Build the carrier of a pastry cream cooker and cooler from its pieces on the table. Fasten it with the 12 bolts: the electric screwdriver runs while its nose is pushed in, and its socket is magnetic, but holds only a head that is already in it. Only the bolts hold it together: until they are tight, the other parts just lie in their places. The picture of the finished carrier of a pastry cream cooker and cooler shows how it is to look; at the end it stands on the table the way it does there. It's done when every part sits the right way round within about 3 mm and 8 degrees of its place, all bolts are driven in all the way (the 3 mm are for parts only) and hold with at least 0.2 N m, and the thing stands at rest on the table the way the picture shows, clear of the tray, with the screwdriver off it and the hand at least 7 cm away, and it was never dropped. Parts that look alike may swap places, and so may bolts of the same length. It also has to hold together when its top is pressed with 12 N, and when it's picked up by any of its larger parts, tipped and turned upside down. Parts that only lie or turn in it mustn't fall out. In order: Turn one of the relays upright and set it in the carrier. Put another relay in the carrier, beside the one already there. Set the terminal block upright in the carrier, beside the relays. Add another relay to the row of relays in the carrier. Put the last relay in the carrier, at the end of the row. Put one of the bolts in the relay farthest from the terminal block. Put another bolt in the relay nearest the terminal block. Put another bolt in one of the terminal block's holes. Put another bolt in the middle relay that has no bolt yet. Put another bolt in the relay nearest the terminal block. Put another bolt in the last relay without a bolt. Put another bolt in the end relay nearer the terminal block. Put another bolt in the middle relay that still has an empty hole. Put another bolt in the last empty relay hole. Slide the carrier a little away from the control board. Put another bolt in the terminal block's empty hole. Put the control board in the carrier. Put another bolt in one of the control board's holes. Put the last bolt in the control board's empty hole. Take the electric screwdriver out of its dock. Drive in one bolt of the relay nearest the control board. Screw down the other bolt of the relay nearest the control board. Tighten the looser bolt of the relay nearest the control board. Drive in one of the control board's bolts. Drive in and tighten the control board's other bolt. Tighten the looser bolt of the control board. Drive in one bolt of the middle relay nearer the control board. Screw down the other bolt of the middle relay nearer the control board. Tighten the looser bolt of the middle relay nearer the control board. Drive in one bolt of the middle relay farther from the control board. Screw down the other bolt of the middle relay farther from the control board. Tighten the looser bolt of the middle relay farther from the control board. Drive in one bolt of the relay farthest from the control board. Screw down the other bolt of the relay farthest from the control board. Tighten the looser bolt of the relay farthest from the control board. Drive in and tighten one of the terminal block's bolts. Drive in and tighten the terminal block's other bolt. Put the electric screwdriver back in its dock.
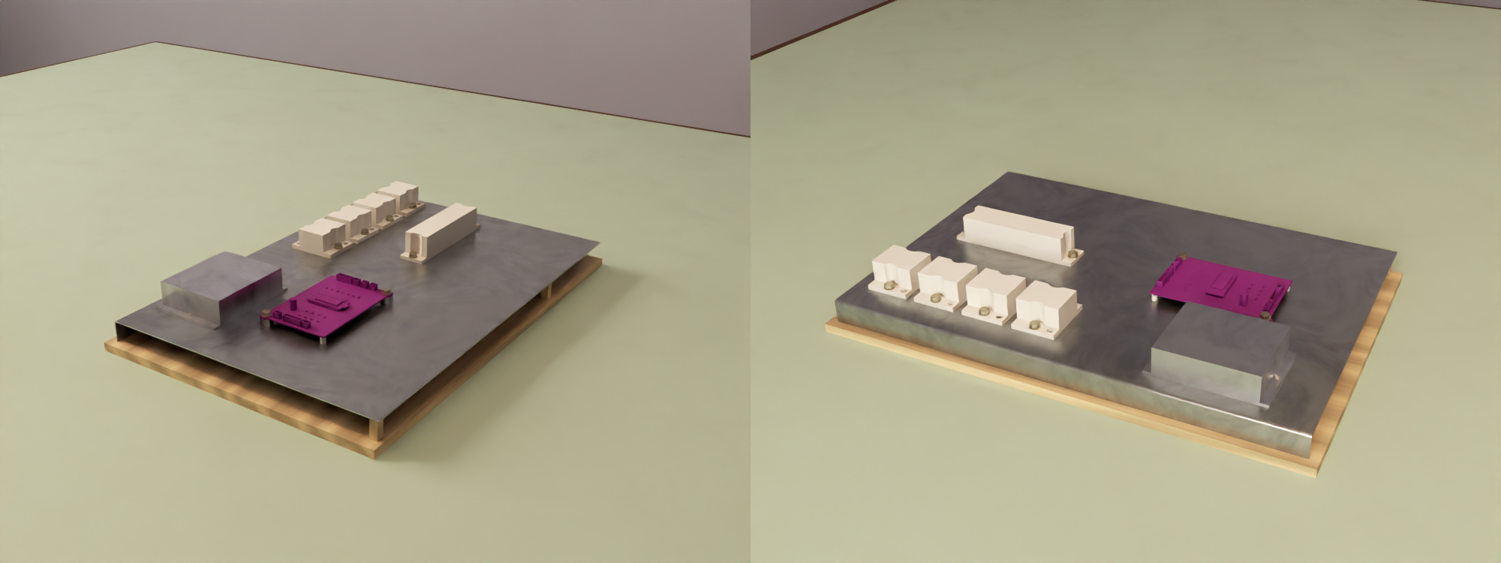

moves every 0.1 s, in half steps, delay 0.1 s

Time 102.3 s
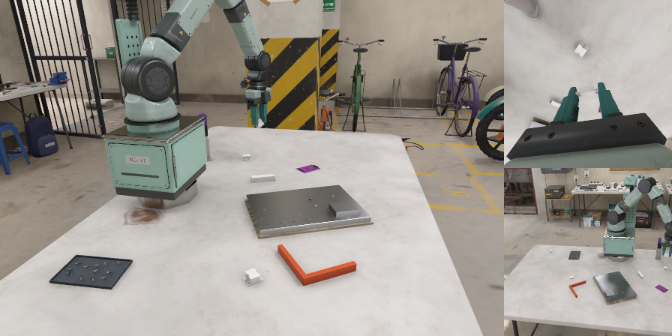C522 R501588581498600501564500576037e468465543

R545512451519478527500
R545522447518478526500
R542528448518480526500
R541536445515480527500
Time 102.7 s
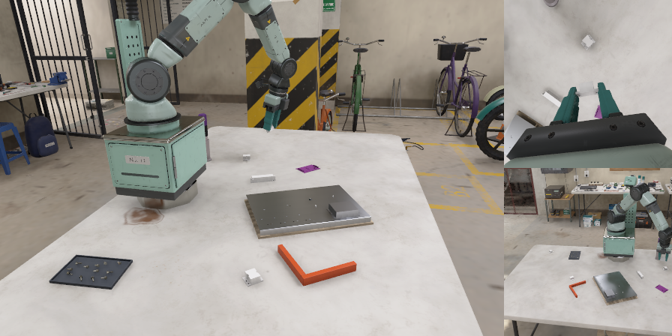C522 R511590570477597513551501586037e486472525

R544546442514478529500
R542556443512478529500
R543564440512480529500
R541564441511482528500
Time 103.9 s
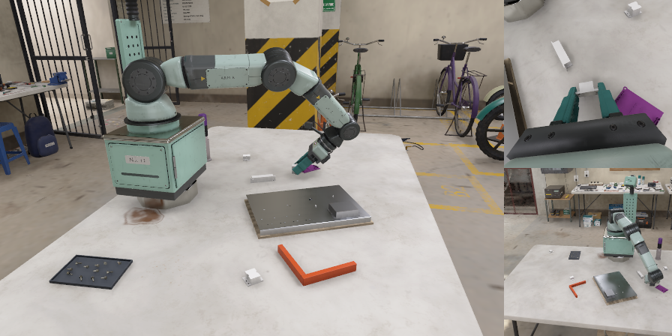C522 R532621542430570514520501598037e512530510

hold
hold
hold
hold
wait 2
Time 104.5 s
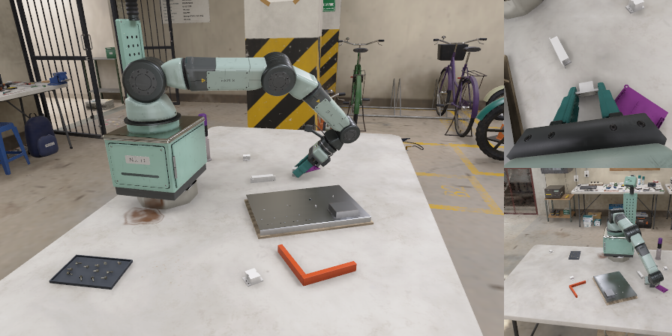C522 R532623542430570513520501598037e512532510

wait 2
R499502502
R499504502503500499500
R500506500
R502504501
R502504501
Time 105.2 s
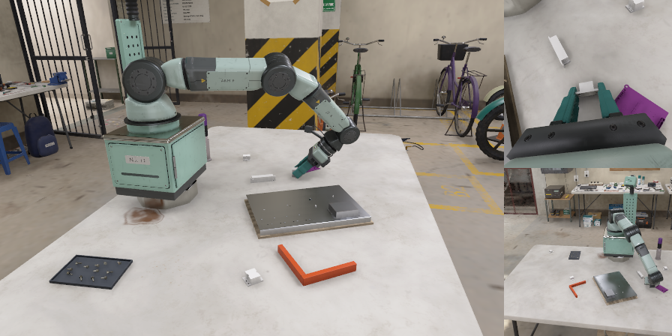C522 R532624542431571514520500598037e512533510

R500504500
R498506499
R500506500
R500500500
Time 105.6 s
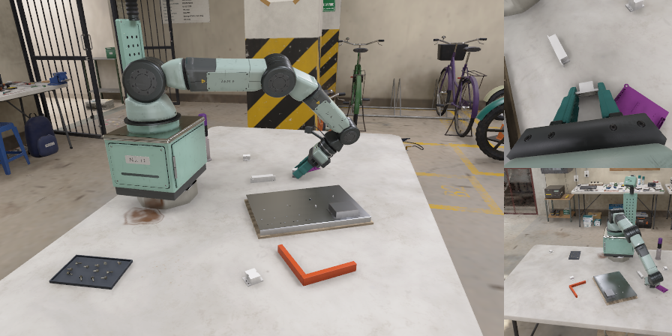C522 R532625542430570514520500598037e512533510

hold
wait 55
R500500500500500500514
R500500500500500500513
hold
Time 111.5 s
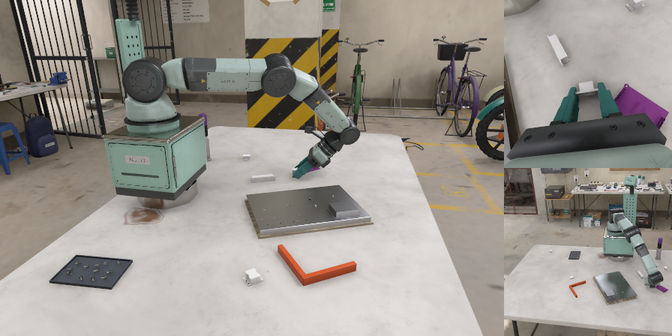C522 R532625542431571514520500598037e512533510

hold
hold
R500496500
R500488500
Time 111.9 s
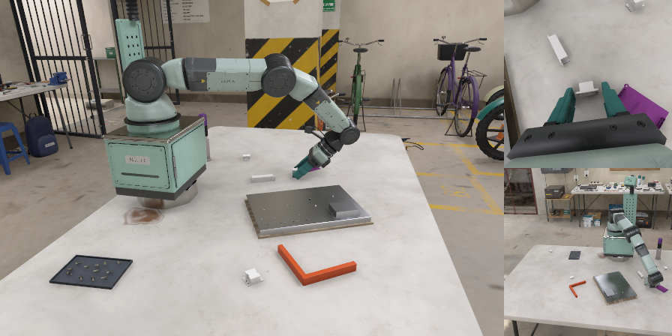C522 R532625542431571514520500598050e512533510

R500474500
R497460501501500496500
R495462502501504487500
R496470500502506477496
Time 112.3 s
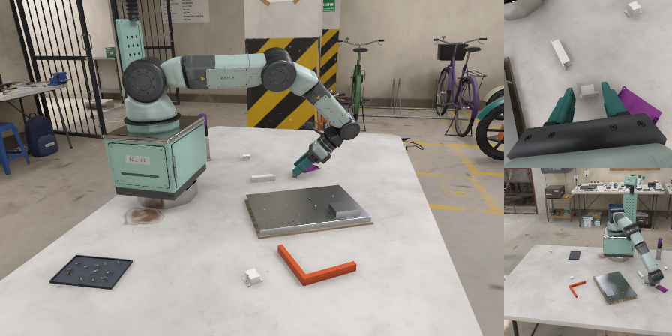C522 R532620542431571514520499598050e512527509

R496480500504508469500
R495488502503508465496
R495492502504506463496
R496496500506506464496
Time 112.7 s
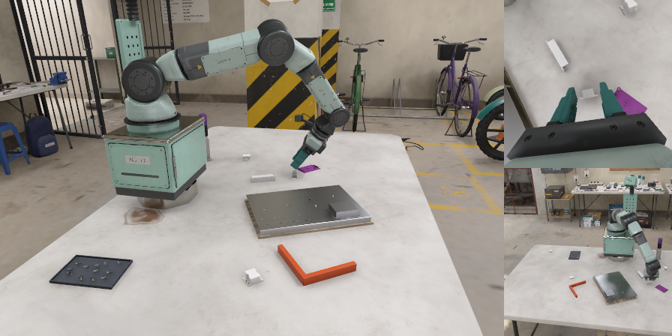C522 R531615543449584519524493597044e509508504

R496498500507506462496
R496500500504504463496
R496498500505504461496
R496498500505502461500
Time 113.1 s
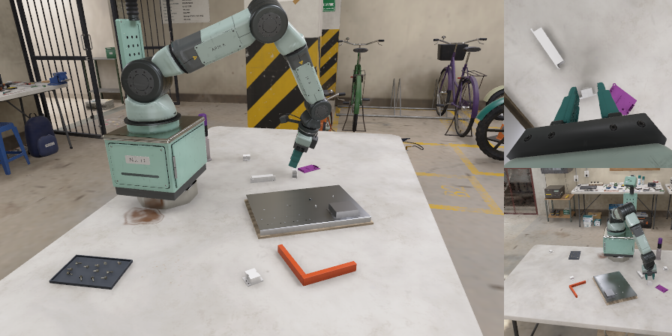C522 R529615543474594524524482595036e504494501

R496496499502502462500
R497496497500500461500
R498494495498500461500
R498496495498498463500
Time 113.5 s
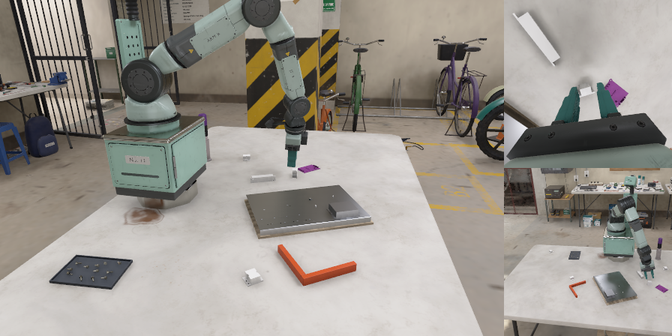C522 R528614542502596526518474595034e499485501

R498496493493498463500
R498498493491500462500
R498494493489500463500
R500494489484502464500
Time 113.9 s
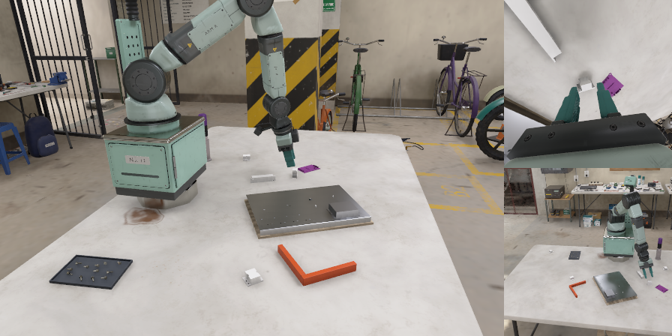C522 R528613541531592522509474596034e495480516

R502492490482504465500
R504494491481504467500
R503494493481506467500
R502496494480510469500
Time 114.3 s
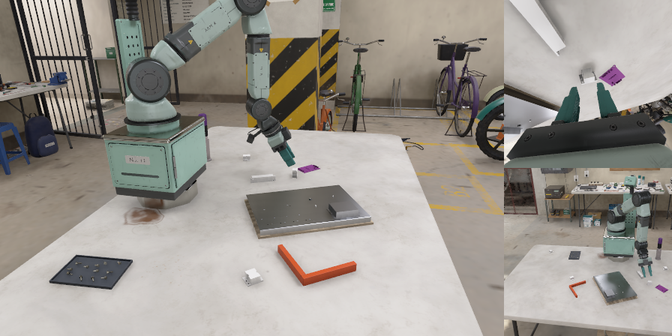C522 R528612539554584510506484599034e490482536

R505496504481514473500
R504500517480518479500
R506510522484516487500
R505522521490512494500
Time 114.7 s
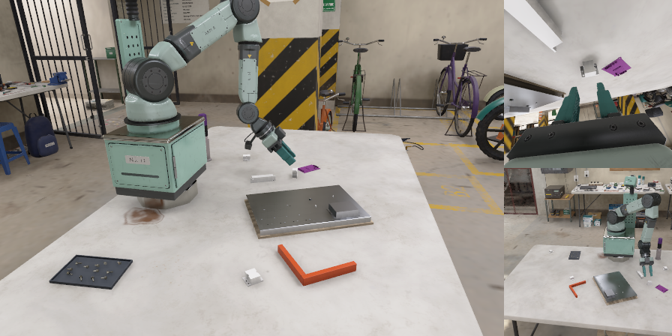C522 R529611540568574495513495599034e484487550

R504526512494508498500
R502522507
R501514503500502500500
hold
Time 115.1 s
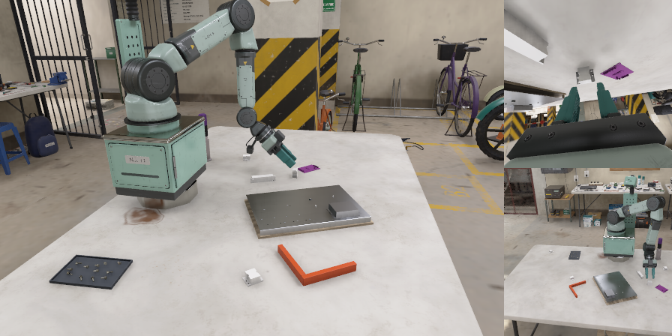C522 R530616543569571487519500598034e482493558

hold
hold
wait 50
R499506497
R500512496
